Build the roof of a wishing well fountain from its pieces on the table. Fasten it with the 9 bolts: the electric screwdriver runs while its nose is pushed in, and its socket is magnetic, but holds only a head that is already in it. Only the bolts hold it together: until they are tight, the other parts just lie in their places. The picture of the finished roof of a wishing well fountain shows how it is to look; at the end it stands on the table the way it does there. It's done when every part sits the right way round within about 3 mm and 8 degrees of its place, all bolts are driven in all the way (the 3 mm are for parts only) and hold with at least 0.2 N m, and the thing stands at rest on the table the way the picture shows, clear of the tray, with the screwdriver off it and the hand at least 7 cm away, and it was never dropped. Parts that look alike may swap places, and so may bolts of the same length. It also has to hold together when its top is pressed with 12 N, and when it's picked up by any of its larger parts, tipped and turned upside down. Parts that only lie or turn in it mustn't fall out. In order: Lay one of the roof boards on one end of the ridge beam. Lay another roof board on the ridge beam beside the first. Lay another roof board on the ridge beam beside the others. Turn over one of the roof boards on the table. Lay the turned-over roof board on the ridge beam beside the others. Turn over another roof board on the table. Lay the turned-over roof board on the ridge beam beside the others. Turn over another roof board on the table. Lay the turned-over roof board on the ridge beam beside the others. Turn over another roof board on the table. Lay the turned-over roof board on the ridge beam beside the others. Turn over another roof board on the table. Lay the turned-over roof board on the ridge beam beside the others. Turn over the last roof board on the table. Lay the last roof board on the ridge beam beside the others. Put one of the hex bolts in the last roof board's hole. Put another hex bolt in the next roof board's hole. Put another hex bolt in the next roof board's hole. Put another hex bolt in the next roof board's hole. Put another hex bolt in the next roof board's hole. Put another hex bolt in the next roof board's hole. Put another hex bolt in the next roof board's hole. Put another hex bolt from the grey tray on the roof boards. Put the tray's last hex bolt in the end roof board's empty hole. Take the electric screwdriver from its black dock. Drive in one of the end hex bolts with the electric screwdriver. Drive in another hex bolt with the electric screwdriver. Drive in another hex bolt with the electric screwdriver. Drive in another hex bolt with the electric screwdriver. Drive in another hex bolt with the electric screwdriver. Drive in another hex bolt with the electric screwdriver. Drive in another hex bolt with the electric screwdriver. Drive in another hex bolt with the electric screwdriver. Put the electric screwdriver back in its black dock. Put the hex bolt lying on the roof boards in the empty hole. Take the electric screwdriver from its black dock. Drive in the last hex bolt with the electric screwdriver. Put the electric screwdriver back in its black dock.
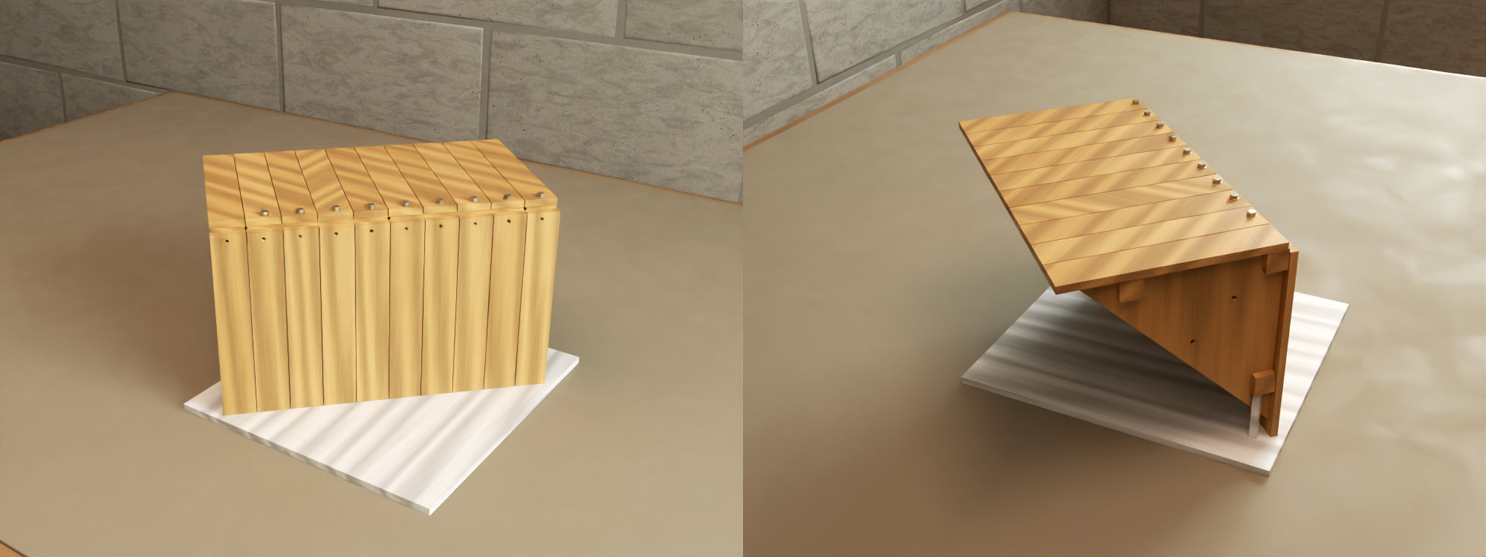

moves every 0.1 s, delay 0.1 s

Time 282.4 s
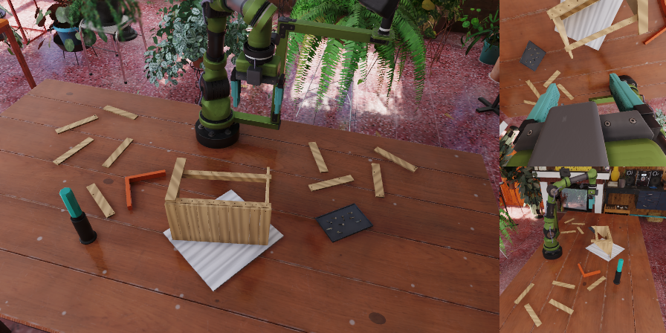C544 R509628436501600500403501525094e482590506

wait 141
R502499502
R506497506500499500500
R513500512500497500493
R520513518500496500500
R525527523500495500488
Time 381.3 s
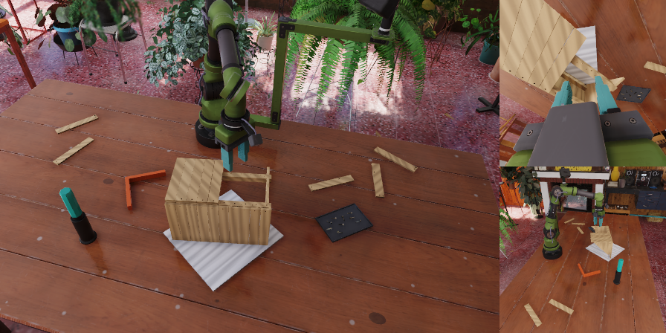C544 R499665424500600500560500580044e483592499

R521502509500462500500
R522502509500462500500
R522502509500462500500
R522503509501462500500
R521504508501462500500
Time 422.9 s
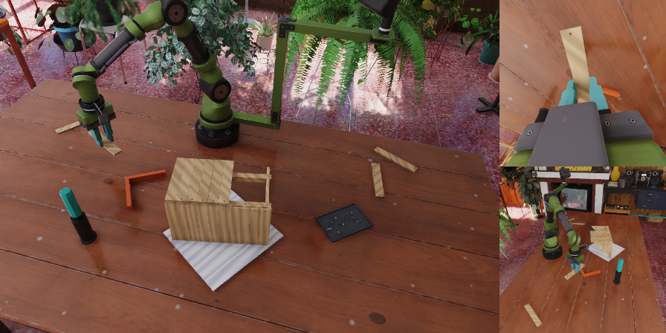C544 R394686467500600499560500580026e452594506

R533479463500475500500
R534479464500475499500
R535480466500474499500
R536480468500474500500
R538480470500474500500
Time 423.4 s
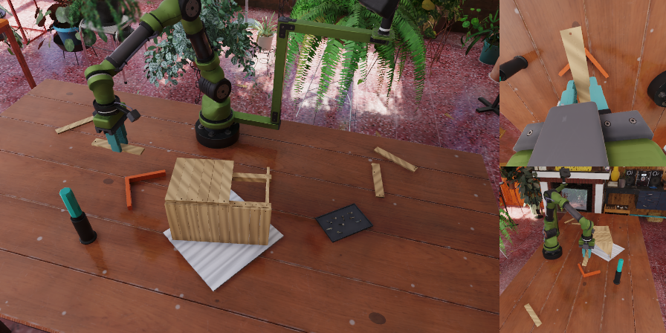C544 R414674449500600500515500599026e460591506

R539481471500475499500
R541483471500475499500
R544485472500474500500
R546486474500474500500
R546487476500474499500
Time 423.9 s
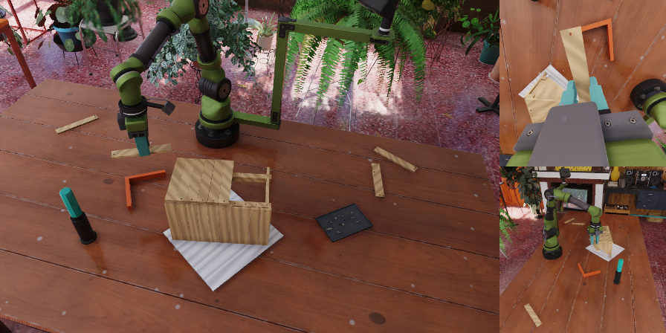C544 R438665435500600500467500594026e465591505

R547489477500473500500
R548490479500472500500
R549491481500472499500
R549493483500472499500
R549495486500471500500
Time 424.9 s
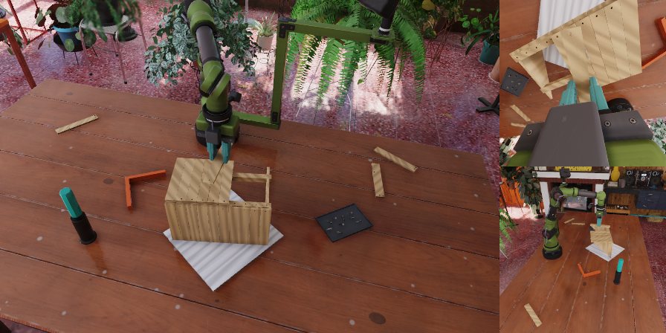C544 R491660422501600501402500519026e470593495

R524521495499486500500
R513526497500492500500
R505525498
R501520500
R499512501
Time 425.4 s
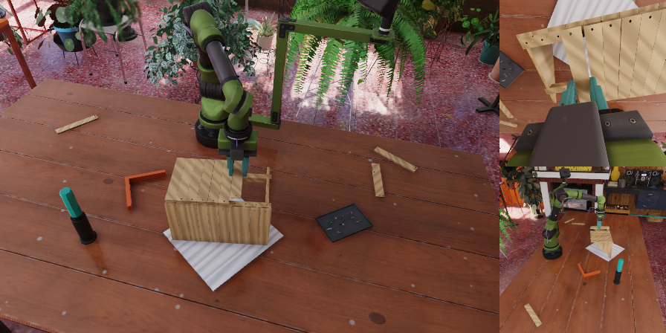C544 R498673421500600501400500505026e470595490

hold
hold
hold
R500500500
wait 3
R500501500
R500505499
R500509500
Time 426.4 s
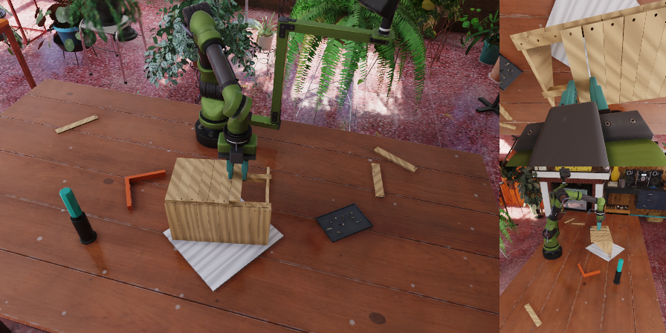C544 R498674421500600501400500505026e470595490

R499506500
R498502500
hold
hold
hold
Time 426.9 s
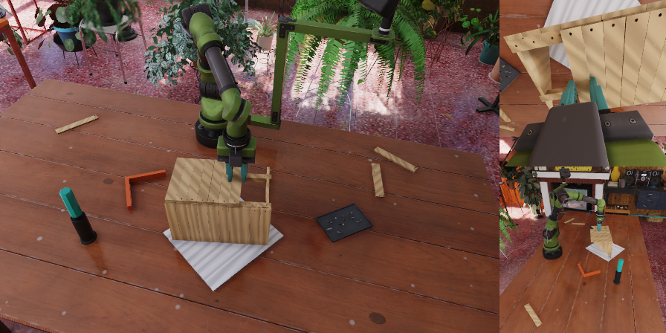C544 R497676421500600501400500505026e470596489

hold
R500500500500500500514
R500500500500500500505
hold
hold
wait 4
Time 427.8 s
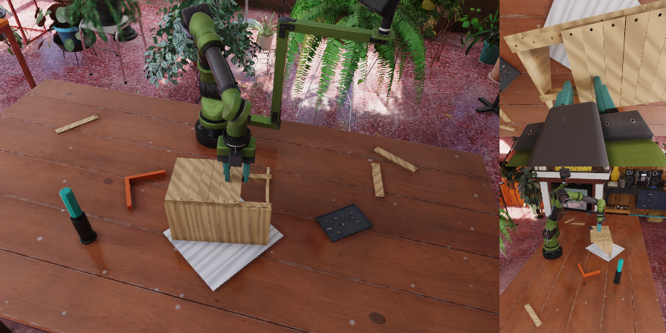C544 R497676421500600501400500505040e470596489

hold
hold
R500499500500500500506
R500493500
R500486500499500500513
R500482500
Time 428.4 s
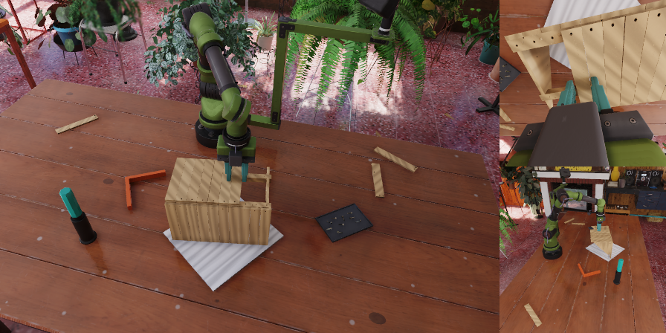C544 R497674421500600501400500505031e470595491

R499483501500500500500
R499490500
hold
hold
hold
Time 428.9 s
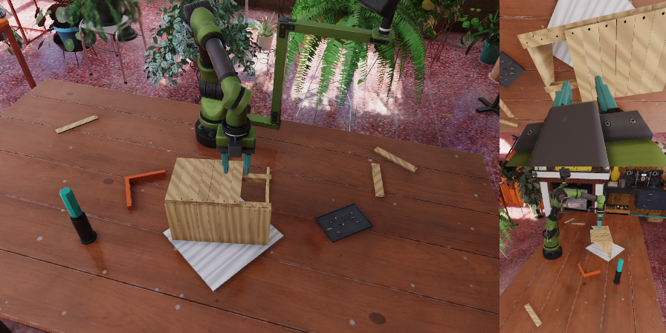C544 R497668421500600500400500505044e471594492

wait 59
R499498501
R493491502500501500500
R483485504500502500500
R468487507500504500500
R456494511500505500500
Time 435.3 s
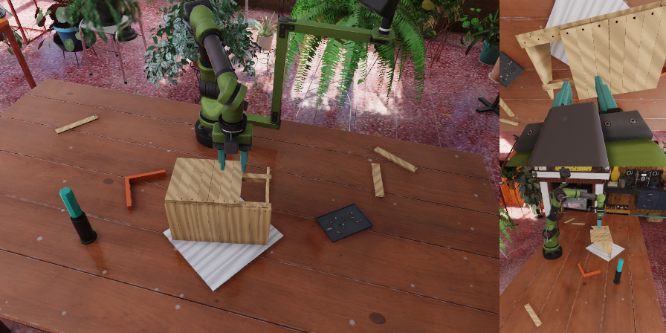C544 R489664422500600500400500508044e470593496

R450500514500506500500
R449502515500506500500
R449504514500506500500
R450505513500506500500
R450505515501506501500
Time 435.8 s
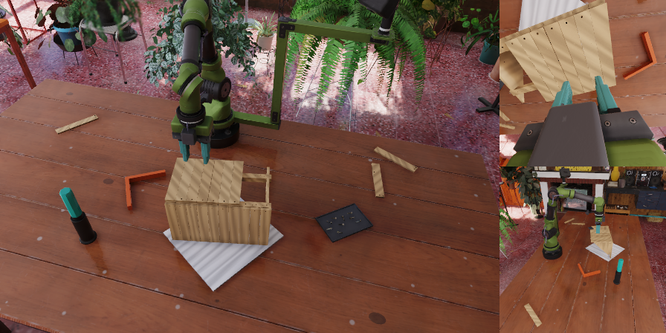C544 R464665428501600500402501518044e468591504

R450504516501506501500
R451504518500506500500
R452505521500506500500
R455506524500506500500
R457507526500506501500
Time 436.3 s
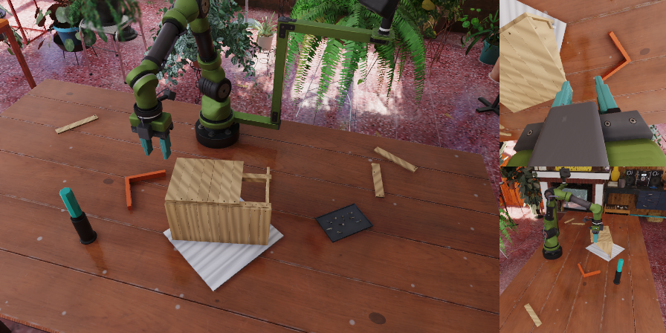C544 R437667436501600500404501529044e464590507

R459508530500506501500
R461509534500507500500
R463510536500507500500
R465511537500506500500
R465511537501506500500
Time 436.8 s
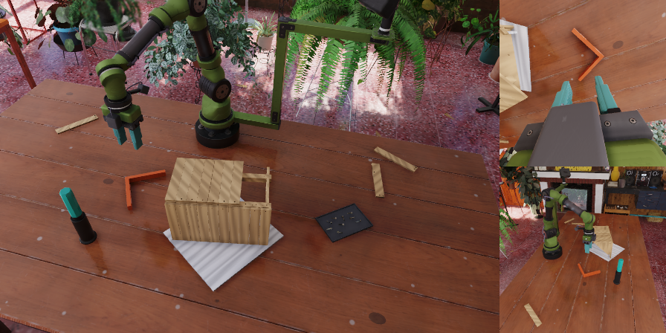C544 R415672452501600499409501540044e462590510

R465511538501506500500
R465512538500506501500
R467513539500506501500
R469514540500506500500
R470513540500506500500
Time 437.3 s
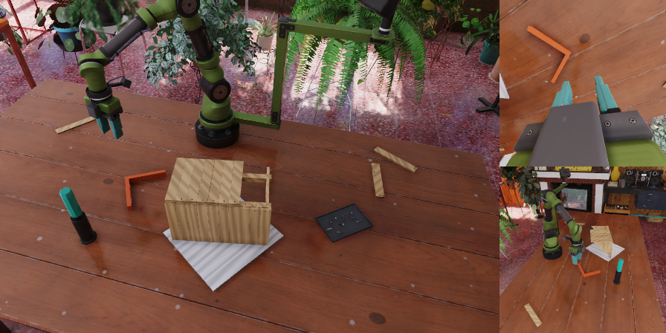C544 R395679472500600499414501550044e455592511

R470513541500506500500
R471513542500506500500e483506499
R472514542500506500500
R472514542501506501500e480509495
R472514544501506501500
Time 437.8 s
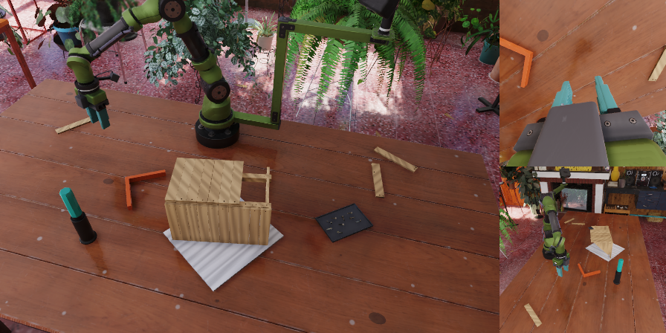C544 R378686494501600499420502560044e445595511

R472514543500506501500e476513496
R473515544500506500500e473516495
R474515543500506500500e472519494
R474515544500506500500e470521495
R475515543500506501500e469525496
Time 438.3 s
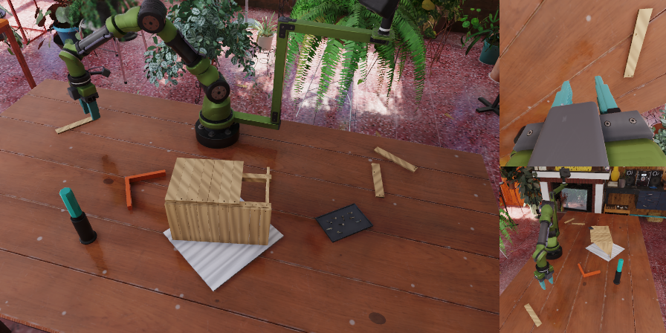C544 R360695519501600498428502570044e430605508

R476515542501506501500e469528498
R477515540501505500500e469530500
R478517536500505500500e470533503
R481519530500504501500e474532504
R488520518500502501500e482525500
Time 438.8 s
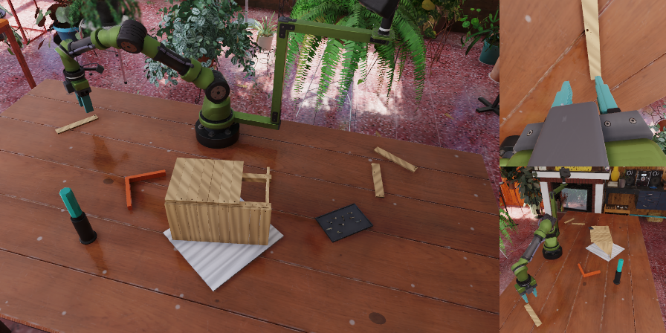C544 R348703538500600499435501576044e413622507

R494518507
R498510501e496508496
R500503500
hold
hold
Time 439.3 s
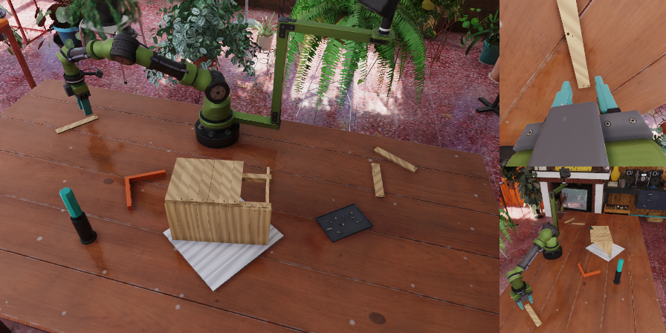C544 R346709541500600499436501576044e411626506

R500500500
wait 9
R501501501500501500497
R506506504500501500507e499502496
R511513507500500500504
R514517509e499504496
R514519510
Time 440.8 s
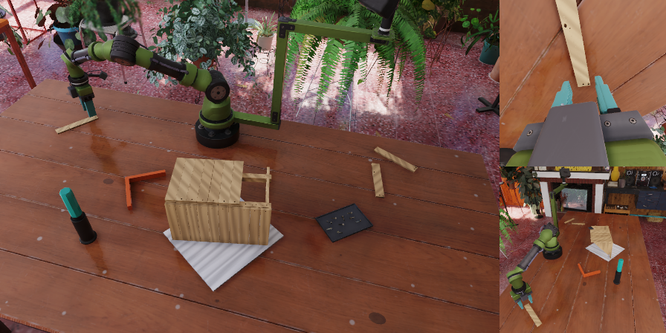C544 R349714544500600499436501577038e410627505

R509517507
R504513503e496507497
R501507501
hold
hold
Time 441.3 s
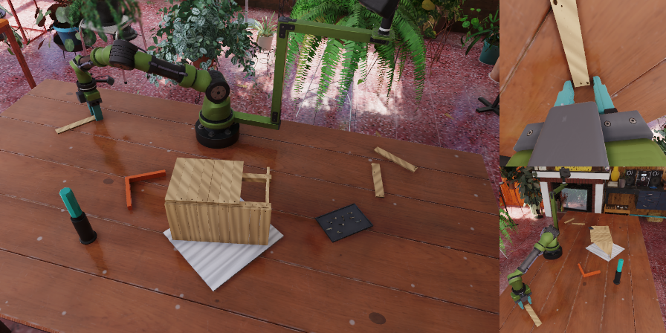C544 R352719546500600499436501577038e409630504

R500500500500500500487
hold
hold
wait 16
R500499500
R500490499502500498500
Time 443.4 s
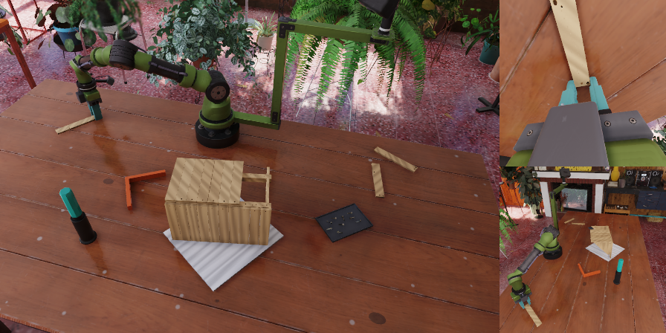C544 R352719546500600499436501577027e409630504

R500477499505499495500
R504464497509497489500
R509455495514495483500
R515453492520492478500
R521455492524489476500e505509471
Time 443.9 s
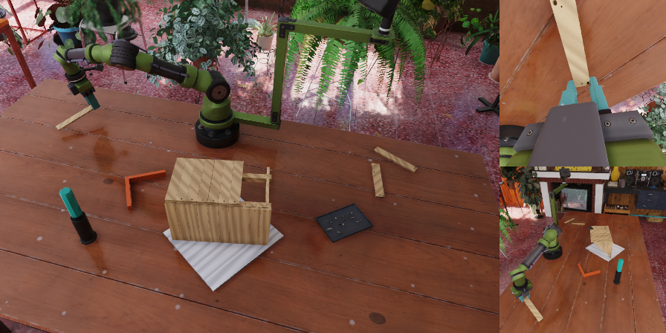C544 R356700544521595522430499571027e412629498

R525459491526488475500
R526463489527487476500
R526468489528486477500
R527472489529486478500
R528477488530486480500e526521451
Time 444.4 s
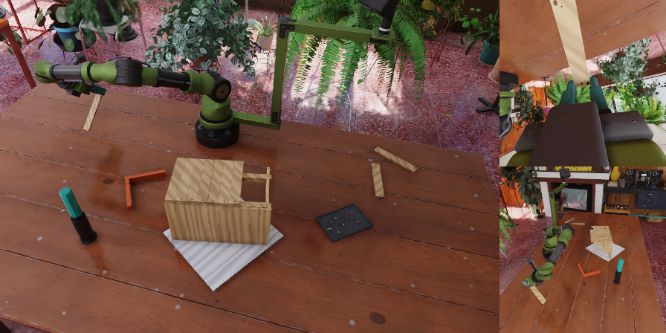C544 R370681539540557572414497551027e421634477

R529482486530485481500
R530490484531485483500
R530497481531485485500
R520505475524488489500
R507512470515493494500
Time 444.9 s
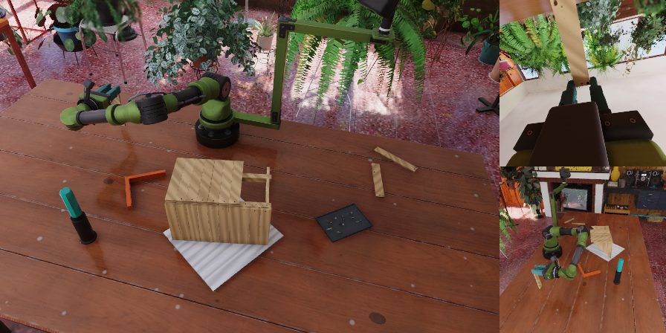C544 R385677530525501597403499525027e441649455

R498513467507498497500
R493512465501500499500e503517496
R491513464492500502500
R490515465483500505500
R490518466474500507500
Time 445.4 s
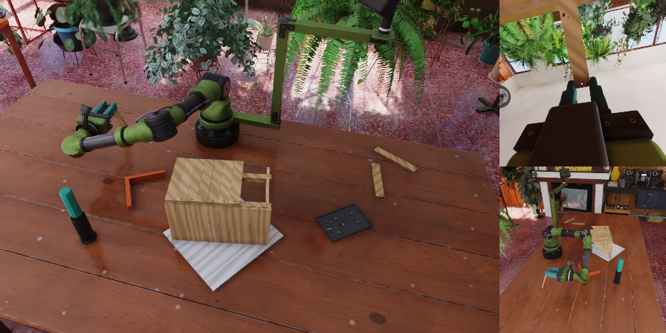C544 R382684511522506597402500522027e443654453

R491521467467500508500
R493524470464501510500e501463511
R493526473464501510500
R494529476463500510500
R494530479463500510500e506463516
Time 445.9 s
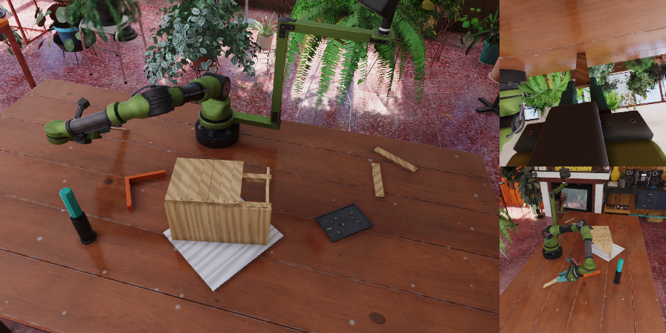C544 R379697495517566573403501522027e443635459

R495532482463500511500
R496534484463500511500
R497533487466500510500
R498530491469500508500e492476527
R499524495475500507500
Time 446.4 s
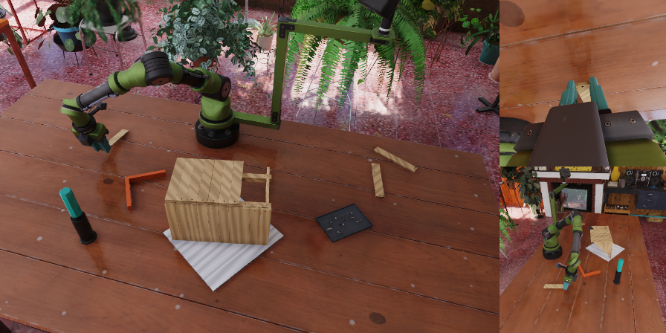C544 R377715487505598517403501522027e441618471

R499517498482500506511
R499509499490500503500
R499503500496500501500
hold
hold
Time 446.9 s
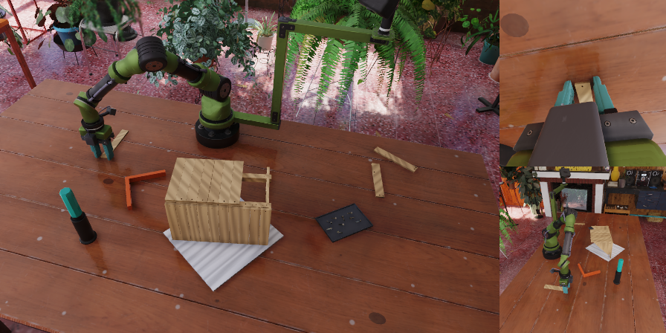C544 R377719487500600499403500523038e438615477

R501492502
R501482506500500500503
R504480517
R509483528
R510487533
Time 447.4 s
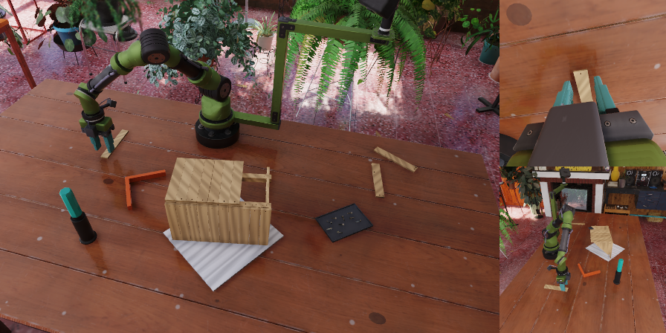C544 R379712494500600499403500522041e441609482

R509491532500500500503e502490513
R507494526
R505496519
R503498511
hold
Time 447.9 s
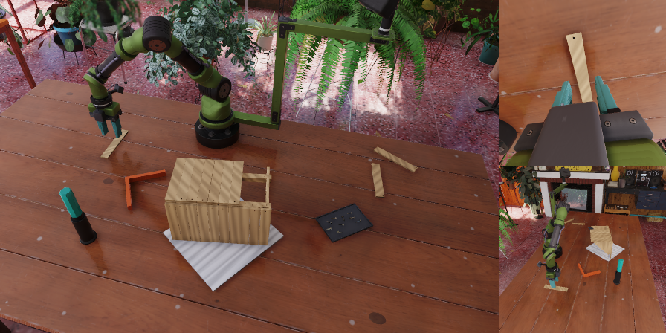C544 R381708506500600499403500522044e441605488

hold
hold
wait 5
R500504500500500500503
R501512501
R501517502500500500496
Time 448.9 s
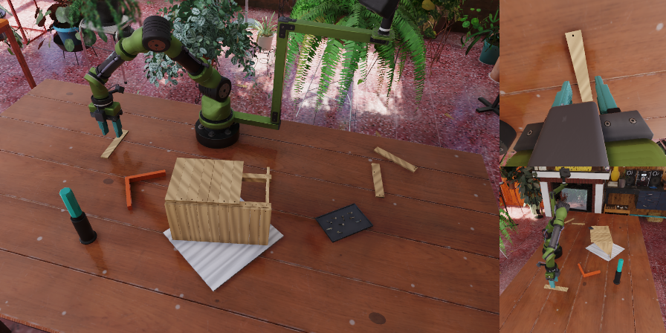C544 R381712506500600499403500523047e440606487

R500519502
R500518501500500500491
R500515500
R500509500
hold
